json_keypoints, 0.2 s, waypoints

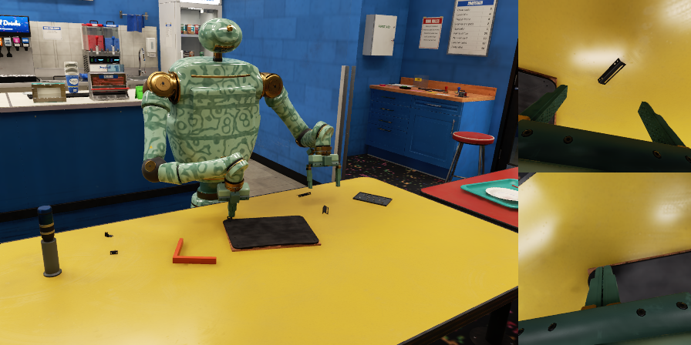R 339 -77 41, -25 8 -97, 31 95 0, 0. L 396 311 111, 25 -7 -96, 26 97 0, 110. Base. Camera 1624 -768 661, -81 51 -30, 52 85 3
{"right": {"points": [368.9, -85.9, 156.6, 336.2, -86.0, 40.7, 342.5, -67.1, 40.6]}, "left": {"points": [366.0, 319.2, 226.8, 413.2, 373.6, 110.9, 379.6, 248.0, 111.2]}, "base": [0.0, 0.0, 0.000]}

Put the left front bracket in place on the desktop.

{"right": {"points": [369.2, -85.8, 154.2, 336.5, -86.2, 38.3, 342.9, -66.8, 38.3]}, "left": {"points": [366.1, 319.0, 226.8, 413.2, 373.5, 110.9, 379.6, 247.9, 111.2]}}
